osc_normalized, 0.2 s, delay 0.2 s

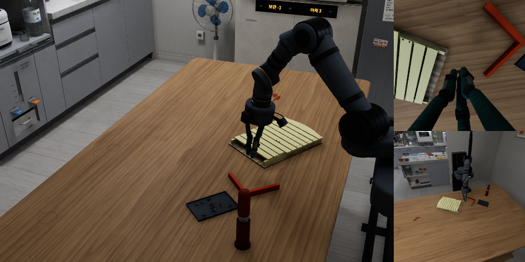R 562 -101 71, 11 1 -99, -53 85 -5, 10. Base. Camera 192 1249 945, 34 -80 -49, -92 -39 -2

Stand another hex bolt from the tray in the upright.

[-0.038, -0.244, -0.011, 0.011, 0.038, -0.230, 0.86, 0.000, 0.000, 0.000]
